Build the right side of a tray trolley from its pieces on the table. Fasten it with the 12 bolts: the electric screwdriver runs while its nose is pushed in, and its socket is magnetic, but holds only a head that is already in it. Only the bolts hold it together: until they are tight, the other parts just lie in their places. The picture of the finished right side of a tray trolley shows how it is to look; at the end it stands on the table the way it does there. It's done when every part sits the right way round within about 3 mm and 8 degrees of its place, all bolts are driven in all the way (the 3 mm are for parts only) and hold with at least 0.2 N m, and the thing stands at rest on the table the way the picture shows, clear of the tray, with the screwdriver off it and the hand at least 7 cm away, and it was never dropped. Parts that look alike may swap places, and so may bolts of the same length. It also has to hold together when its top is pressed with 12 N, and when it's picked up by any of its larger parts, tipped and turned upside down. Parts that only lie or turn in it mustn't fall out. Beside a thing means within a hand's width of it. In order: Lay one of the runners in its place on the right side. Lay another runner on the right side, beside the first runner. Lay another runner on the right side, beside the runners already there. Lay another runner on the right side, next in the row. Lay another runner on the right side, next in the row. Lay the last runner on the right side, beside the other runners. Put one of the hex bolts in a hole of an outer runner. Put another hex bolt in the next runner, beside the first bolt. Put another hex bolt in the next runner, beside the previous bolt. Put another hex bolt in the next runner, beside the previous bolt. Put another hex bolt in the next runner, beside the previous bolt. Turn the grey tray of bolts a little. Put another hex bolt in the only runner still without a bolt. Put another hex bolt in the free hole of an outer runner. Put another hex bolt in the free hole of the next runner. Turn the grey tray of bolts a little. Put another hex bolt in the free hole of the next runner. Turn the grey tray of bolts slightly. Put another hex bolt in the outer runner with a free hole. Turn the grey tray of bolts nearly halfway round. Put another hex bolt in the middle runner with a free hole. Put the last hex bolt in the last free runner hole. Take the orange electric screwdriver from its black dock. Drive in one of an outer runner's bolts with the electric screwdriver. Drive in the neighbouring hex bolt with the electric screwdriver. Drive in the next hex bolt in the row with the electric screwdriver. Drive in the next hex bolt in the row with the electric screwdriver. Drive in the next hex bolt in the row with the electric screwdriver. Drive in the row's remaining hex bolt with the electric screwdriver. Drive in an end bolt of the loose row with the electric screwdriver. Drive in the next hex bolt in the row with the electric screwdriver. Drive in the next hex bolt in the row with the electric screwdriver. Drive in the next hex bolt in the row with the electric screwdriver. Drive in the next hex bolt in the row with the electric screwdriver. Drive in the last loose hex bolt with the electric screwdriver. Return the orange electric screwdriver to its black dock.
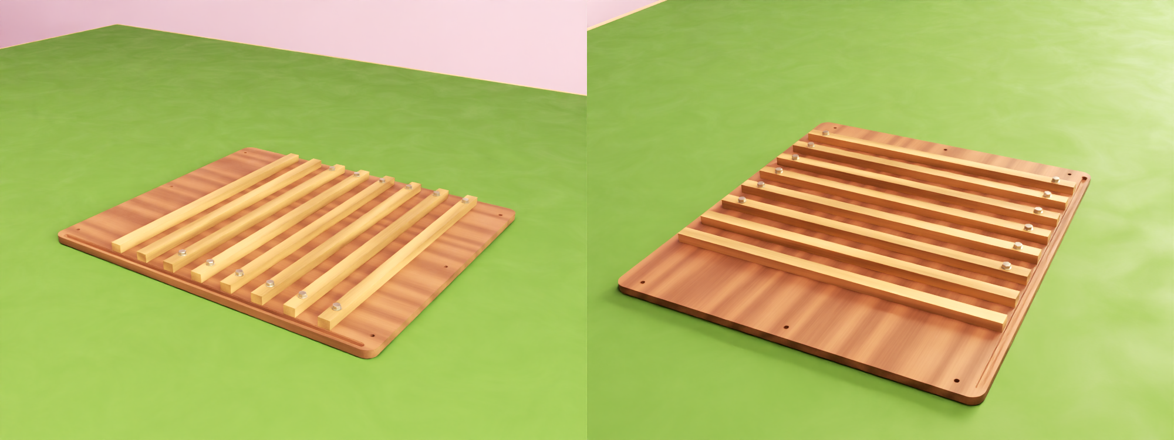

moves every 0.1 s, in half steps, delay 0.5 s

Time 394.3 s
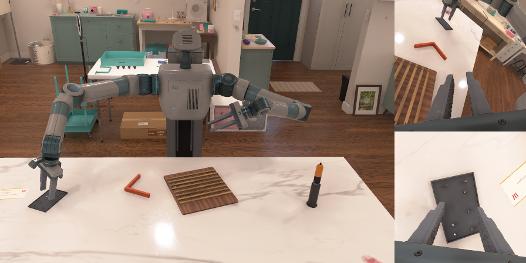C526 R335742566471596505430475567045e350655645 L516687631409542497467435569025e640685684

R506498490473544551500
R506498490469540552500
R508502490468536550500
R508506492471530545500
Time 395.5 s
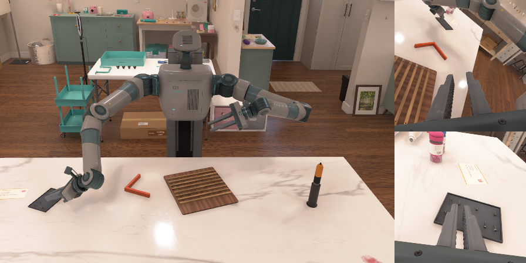C526 R339742560416550520521497598011e383672623 L516687631409542497467435569025e640685684

R498500502
hold
hold
hold
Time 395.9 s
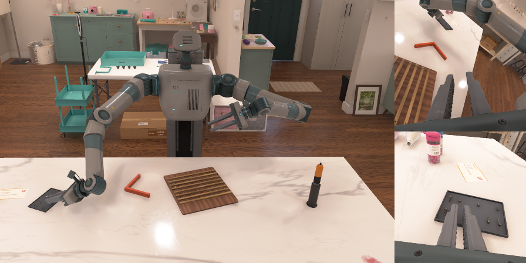C526 R339746560414546520523500597011e386676622 L516687631409542497467435569025e640685684

hold
hold
hold
hold
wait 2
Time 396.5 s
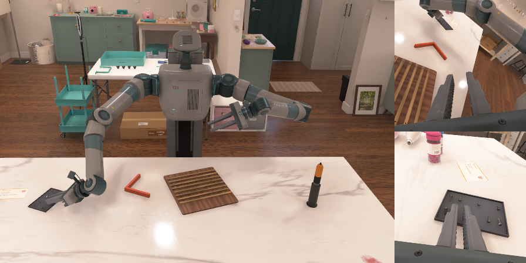C526 R339746560414547520523500597011e386676622 L516687631409542497467435569025e640685684

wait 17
R493498504
R485498505
R469498509e485516507
R458500512
R450502513500502498500
R449502512
R459502509
R471506509
R483508506
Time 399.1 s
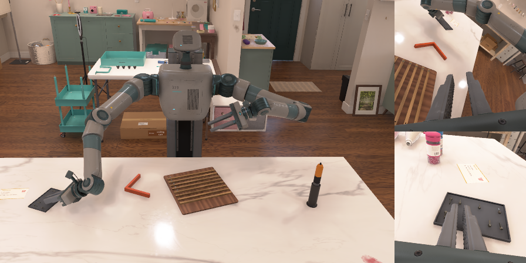C526 R335746561414547520523500597011e385676623 L516687631409542497467435569025e640685684

R491510506
R495510505
R497508505
R498504502
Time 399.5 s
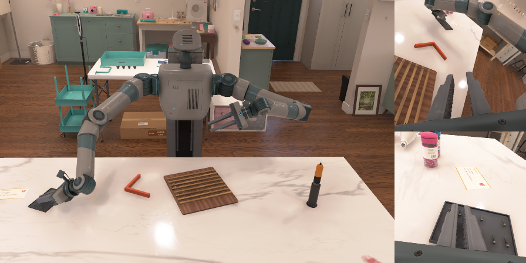C526 R327747562414547521524500597011e380678625 L516687631409542497467435569025e640685684

hold
hold
hold
R500500502500500500490
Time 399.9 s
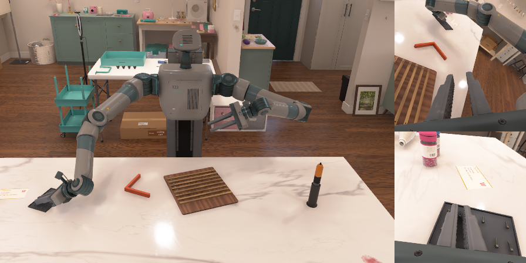C526 R325749563414547521524500597011e380679625 L516687631409542497467435569025e640685684

hold
hold
hold
hold
hold
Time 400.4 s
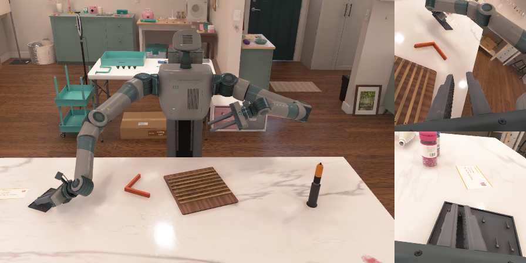C526 R325750563414547521524500597011e380680625 L516687631409542497467435569025e640685684

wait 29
R500498502
R500492502
R506486501503498497500
R516478496509494494500
R533474492518488490500
R552470486527482484500
R573472477536476477500
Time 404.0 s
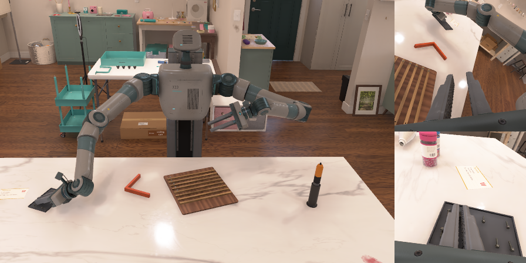C526 R325750563414547521524500597006e380680625 L516687631409542497467435569025e640685684

R590478473545470471500
R602486471550464468500
R609488473552460466500
R611490475552456466500
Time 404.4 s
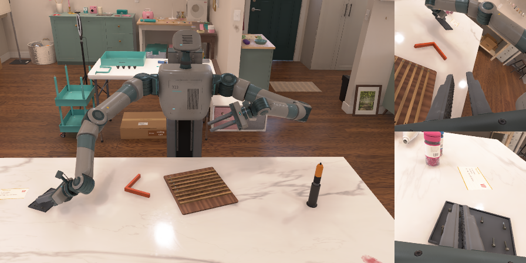C526 R328747562415548521520494598006e380677625 L516687631409542497467435569025e640685684

R610488479550454466500
R607488484550452466500
R608490488548452467500
R609492492546450467500
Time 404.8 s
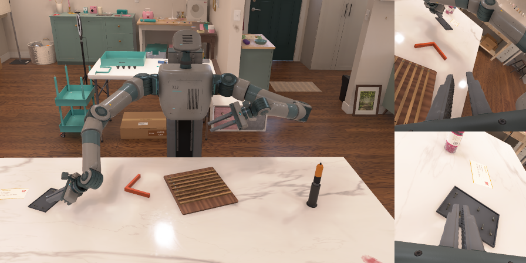C526 R343743557420557519499467594006e385672622 L516687631409542497467435569025e640685684

R611492493544448467500
R610492498541446466500
R611494501541444466500
R608494504540444466500
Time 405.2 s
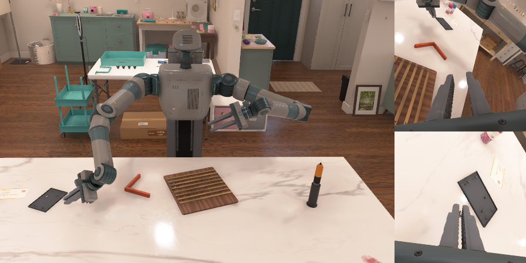C526 R363741553428567518465443574006e393669619 L516687631409542497467435569025e640685684

R608494506538442469500
R604494507534440470500
R603494511532438468500
R604492517532438468500
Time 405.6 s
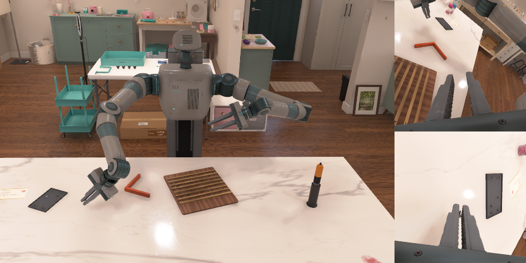C526 R383740551437576516433437539006e399665618 L516687631409542497467435569025e640685684

R604494524530436469500
R605496527528436469500
R603498528524434470500
R603498530522434470500
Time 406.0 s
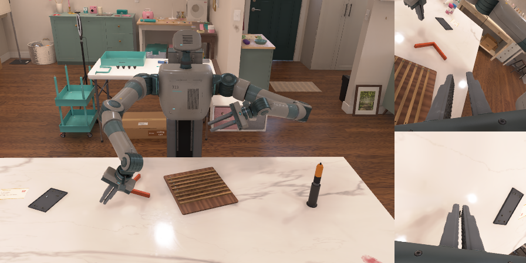C526 R403739551447584514415447495006e403663617 L516687631409542497467435569025e640685684

R604498532520432471500
R603498536518432471500
R605498536516432472500
R605498540514430472500
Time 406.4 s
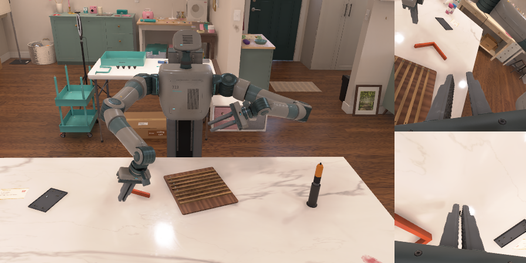C526 R422738555459591511418469452006e404660617 L516687631409542497468435569025e640685684

R604500544512430473500
R603500548508430473500
R600502553506430474500e512506497
R598502554505432476500
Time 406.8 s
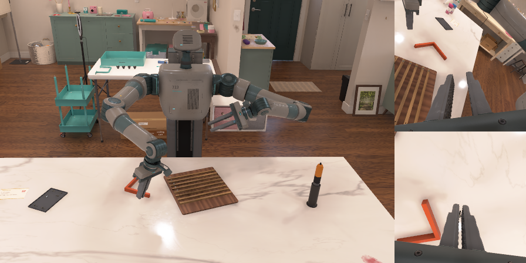C526 R442738560471595508443490419006e404660616 L516687631409542497468435569025e640685684

R590506551503438479500
R576510544502446481500
R557516534503460485500
R536520525502472489500
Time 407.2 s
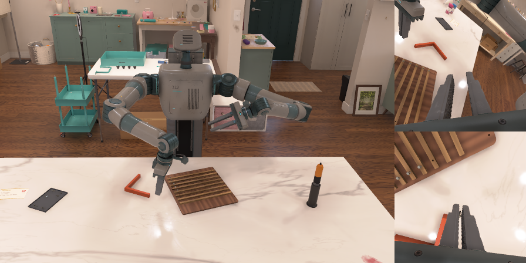C526 R461738567484599506483503401006e406661616 L516687631409542497468435569025e640685684

R519520512501486494500
R506520507499494496500
R500516502
R496510501
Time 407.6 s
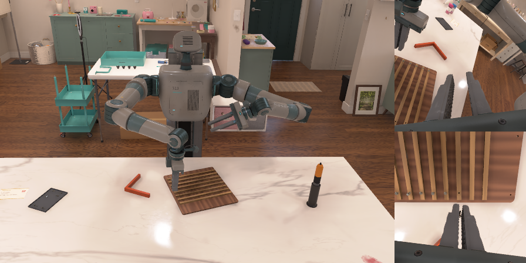C526 R478740576495600504524505403006e408662616 L516687631409542497467435569025e640686684

hold
hold
hold
hold
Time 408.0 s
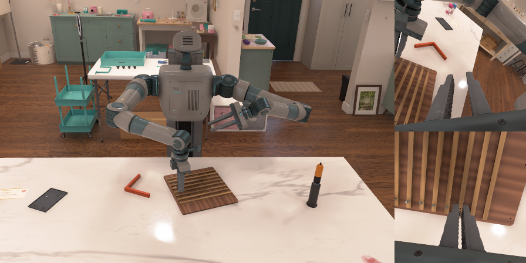C526 R483743579500600505536504407006e409665616 L516687631409542497467435569025e640686684

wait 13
R500502502
R500506502
R501508504
R499506504
R498504502
R496504501
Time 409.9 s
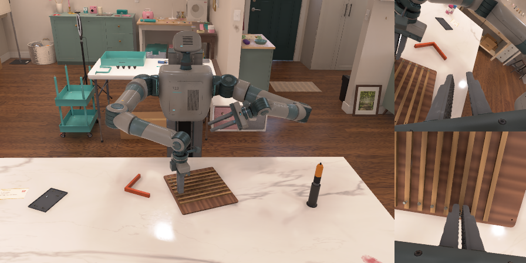C526 R483745579500600504536504407006e408666616 L516687631409542497467435569025e640686684

hold
R496502501498500502500
R496504501495500513500
R498506500489500525500
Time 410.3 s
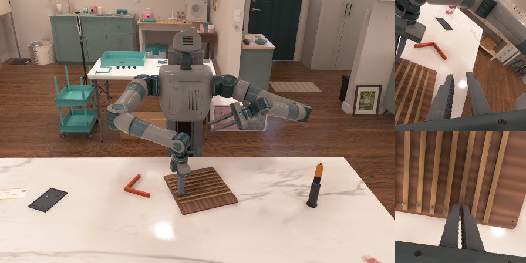C526 R484746579500600504536504407006e409667616 L516687631409542497467435569025e640686684

R502504502485500534500
R502504502485500534500
R500502502486500530500
R498500502489500523500
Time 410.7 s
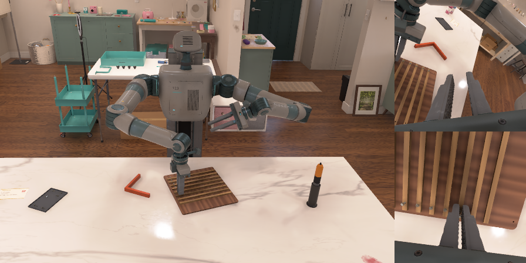C526 R483747579500600504536504407006e409667616 L516687631409542497467435569025e640686684

R498496502
hold
hold
hold
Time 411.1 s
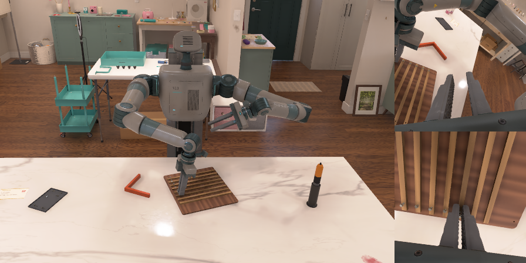C526 R484748579482598497536504407006e420665615 L516687631409542497467435569025e640686684

hold
hold
hold
hold
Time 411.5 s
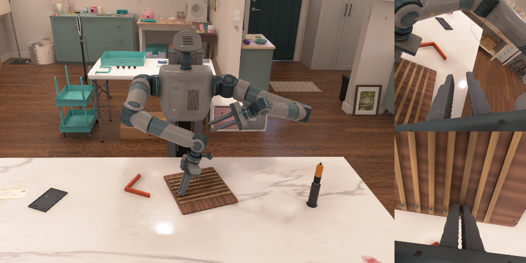C526 R484748579471596492535503406006e426663615 L516687631409542497468435569025e640686684

hold
hold
hold
hold
hold
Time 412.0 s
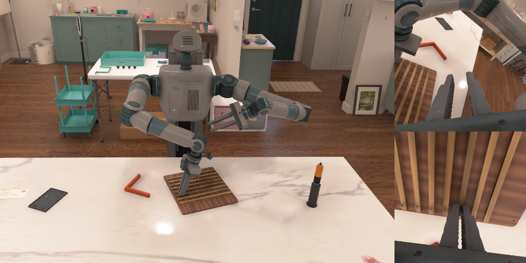C526 R484748579472596492535503406006e426663615 L516687631409542497467435569025e640686684

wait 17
R498498502500500500515
R498498502500500500507
hold
hold
R498496502
R498492502
R498484500
R493474497498504500500
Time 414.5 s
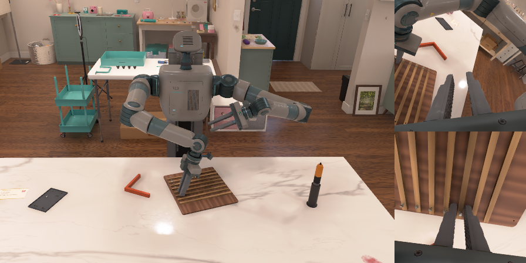C526 R484748579472596492535503406013e426663615 L516687631409542497467435569025e640686684

R484466493496512501500
R469462489495522503500
R450464479491536506503
R431470468489550507500
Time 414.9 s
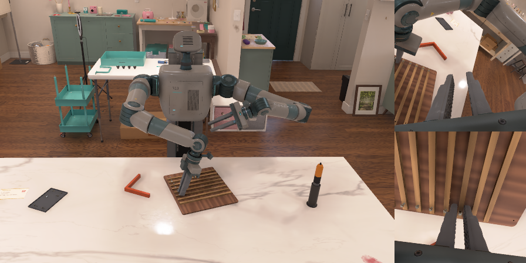C526 R484748579472596492535503406013e426663615 L516687631409542497467435569025e640686684

R418480463486560509495
R407488462482568510500
R404492464480570513500
R404492466476572514500
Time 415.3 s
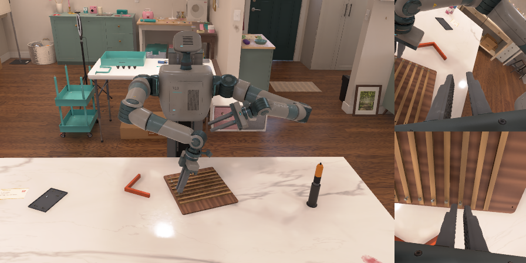C526 R480742577470595493526501404013e424660615 L516687631409542497467435569025e640686684

R403492469474572514500
R403494471473570516500
R402494475473570516500
R401494479473568516500
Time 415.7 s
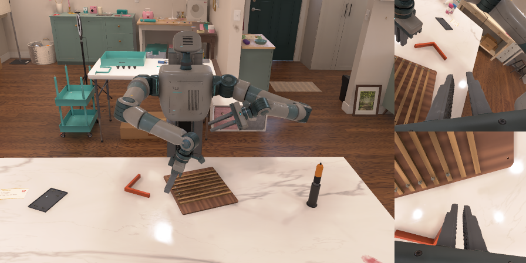C526 R466739570462593497488492401011e420658615 L516687631409542497467435569025e640686684

R401494481470568519500
R402496485468566520500
R403496489466566522500
R404496493466564522500
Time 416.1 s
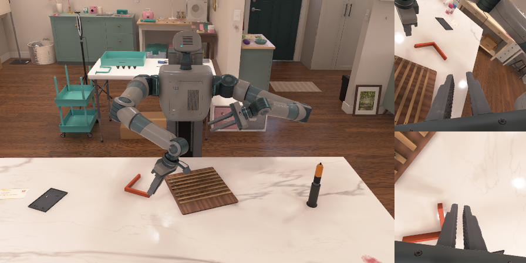C526 R448738564454589502448475418011e415658615 L516687631409542497467435569025e640686684

R405498495464564523500
R405500499462562523500
R404500503463562525500
R403502508461560525500
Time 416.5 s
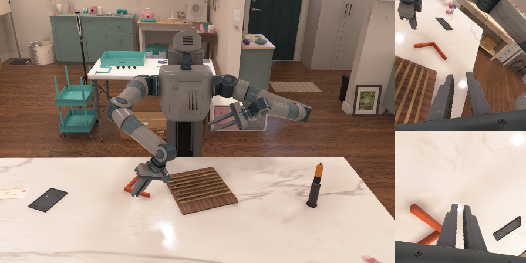C526 R431737561446584508424455454011e411659616 L516687631409542497467435569025e640686684

R402502510459560526500
R403500514457558528500e473508506
R404500518457556528500
R404500522456554531500
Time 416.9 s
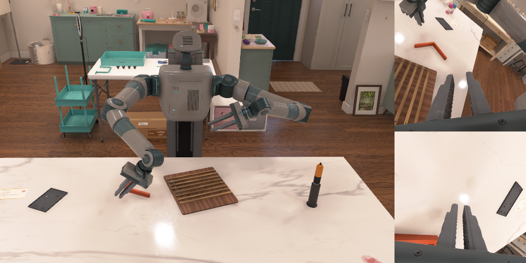C526 R413737560439578513421438499011e406661616 L516687631409542497467435569025e640686684

R403502526454554531500
R402506530454552531500
R403506532452552531500
R401504535452550533500
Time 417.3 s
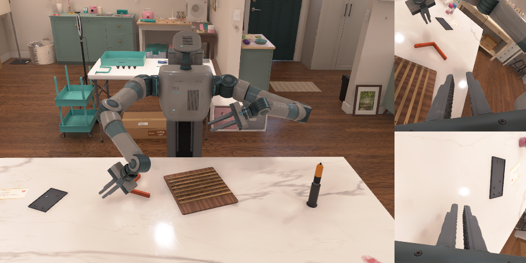C526 R396738561432571518440432543011e400662617 L516687631409542497467435569025e640686684

R402504539450548534500
R403504541451546536500
R407508542450544534500
R413508542452540533500
